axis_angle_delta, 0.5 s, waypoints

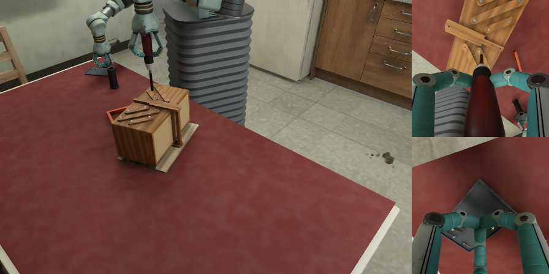R 514 -211 35, -3 -10 -99, 34 93 -10, 0, tips 0 -9 131, 7 3 131, -7 4 131. L 407 447 346, 1 2 -100, 99 17 1, 25, tips 0 23 132, 18 -9 132, -17 -9 132. Base. Camera 634 1547 835, -29 -74 -61, -93 37 -1

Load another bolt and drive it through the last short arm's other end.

right position: -2.8 11.4 6.4; rotation: 0.70 0.47 0.54 32.6; gripper: 0.0; thumb: 0.0 0.2 -0.1; index: -0.3 -0.1 -0.2; middle: 0.3 -0.1 -0.1
left position: 4.7 -19.9 -0.7; rotation: 0.74 -0.63 0.22 2.5; gripper: 1.1; thumb: 0.0 -1.5 -1.0; index: -1.9 1.2 -1.6; middle: 1.7 0.9 -1.3
base: 0.0 0.0 0.0
